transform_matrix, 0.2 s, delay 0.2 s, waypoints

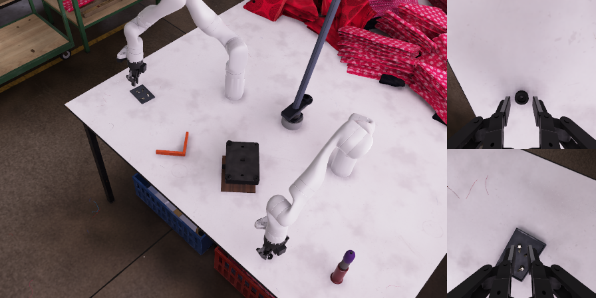R 398 -685 74, 10 -7 -99, -92 -38 -7, 19. L 608 375 37, 0 0 -100, -97 26 0, 37. Camera 1298 722 1573, -47 -42 -78, -69 72 3
right matrix: 0.374 -0.922 0.101 0.398 -0.921 -0.382 -0.074 -0.685 0.107 -0.066 -0.992 0.074; gripper: 0.019
left matrix: -0.260 -0.965 0.001 0.608 -0.965 0.260 -0.003 0.375 0.002 -0.002 -1.000 0.037; gripper: 0.037

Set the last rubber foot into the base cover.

right matrix: 0.374 -0.922 0.101 0.397 -0.921 -0.382 -0.074 -0.685 0.106 -0.066 -0.992 0.074; gripper: 0.020
left matrix: -0.262 -0.965 -0.001 0.608 -0.965 0.262 -0.002 0.375 0.002 0.000 -1.000 0.028; gripper: 0.038
